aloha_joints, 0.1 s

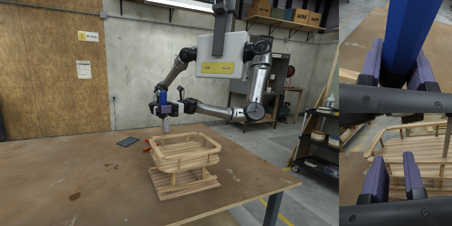R joints -10 44 -23 109 139 -35 72, 375 -182 277, 44 90 0, 90 -44 0, 22. L joints 28 6 -66 94 -50 -39 -104, 520 -132 340, 88 -48 0, -48 -88 0, 32. Torso joints 541. Base. Camera 1157 301 519, -83 -50 -25, -52 85 3
[0.497, 0.111, -1.151, 1.635, -0.879, -0.688, -1.820, 0.34, -0.180, 0.760, -0.408, 1.907, 2.426, -0.609, 1.262, 0.23, 0.541, 0.000, 0.000, 0.000]

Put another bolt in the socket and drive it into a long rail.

[0.497, 0.112, -1.152, 1.634, -0.879, -0.688, -1.820, 0.21, -0.181, 0.760, -0.408, 1.907, 2.426, -0.609, 1.262, 0.23, 0.541, 0.000, 0.000, 0.000]
